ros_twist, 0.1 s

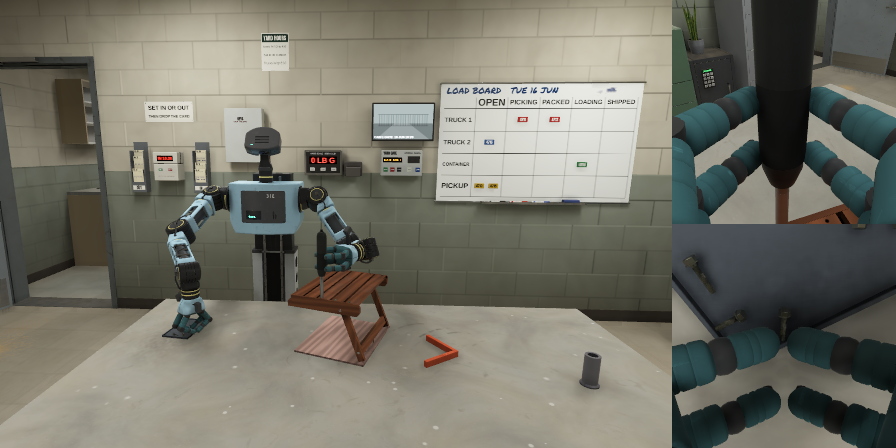R 578 -142 8, 0 0 -100, -81 59 0, 3, tips 19 -10 109, 19 9 109, -19 10 109, -19 -10 109. L 684 317 303, 78 -62 0, -62 -78 0, 21, tips 19 19 130, 19 -18 130, -19 -18 130, -19 19 130. Base. Camera 1825 425 625, -98 -6 -18, -6 100 0

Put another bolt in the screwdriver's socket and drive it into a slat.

right_twist: {linear: {x: 0.000, y: 0.000, z: 0.000}, angular: {x: 0.00, y: 0.00, z: 0.00}}
right_gripper: {position: 0.003}
right_thumb: {thumb_x: 0.000, thumb_y: 0.000, thumb_z: 0.000}
right_index: {index_x: 0.000, index_y: 0.000, index_z: 0.000}
right_middle: {middle_x: 0.000, middle_y: 0.000, middle_z: 0.000}
right_ring: {ring_x: 0.000, ring_y: 0.000, ring_z: 0.000}
left_twist: {linear: {x: 0.000, y: 0.000, z: 0.000}, angular: {x: 0.00, y: 0.00, z: 0.00}}
left_gripper: {position: 0.006}
left_thumb: {thumb_x: 0.000, thumb_y: 0.000, thumb_z: 0.000}
left_index: {index_x: 0.000, index_y: 0.000, index_z: 0.000}
left_middle: {middle_x: 0.000, middle_y: 0.000, middle_z: 0.000}
left_ring: {ring_x: 0.000, ring_y: 0.000, ring_z: 0.000}
cmd_vel: {linear: {x: 0.000, y: 0.000}, angular: {z: 0.00}}
